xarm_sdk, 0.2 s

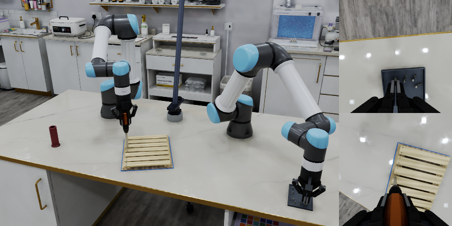R 468 -99 185, 1 2 -100, -62 78 1, 30. L 609 774 36, 0 0 -100, -8 -100 0, 2. Camera 1807 642 905, -85 -32 -41, -34 94 -2
right.set_servo_cartesian([467.7, -99.1, 185.3, 179.7, 1.3, -141.7])
right.set_gripper_position(301)
left.set_servo_cartesian([608.7, 773.7, 36.3, 179.9, 0.0, -4.8])
left.set_gripper_position(21)

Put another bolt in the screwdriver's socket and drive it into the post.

right.set_servo_cartesian([466.5, -100.0, 180.3, 179.7, 1.3, -141.7])
right.set_gripper_position(212)
left.set_servo_cartesian([606.2, 764.4, 59.2, 177.9, 0.1, -7.3])
left.set_gripper_position(0)
